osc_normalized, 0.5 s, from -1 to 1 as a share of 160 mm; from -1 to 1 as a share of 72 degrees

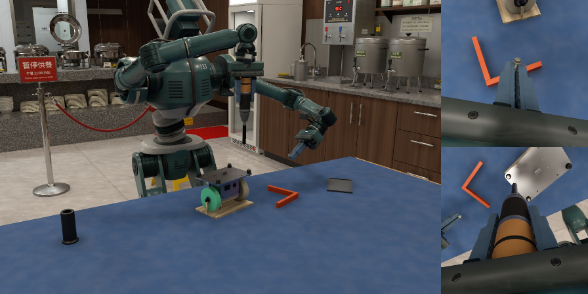R 452 44 383, 0 -1 -100, -26 -97 1, 36. L 430 275 143, -1 -76 -65, -97 17 -19, 3. Base. Camera 1632 -723 590, -84 48 -26, 50 87 -1

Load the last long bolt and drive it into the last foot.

[-0.113, 0.340, -0.050, 0.000, 0.000, 0.000, 0.43, 0.000, -0.700, 0.168, -0.304, 0.127, 0.068, 0.94, 0.000, 0.000, 0.000]
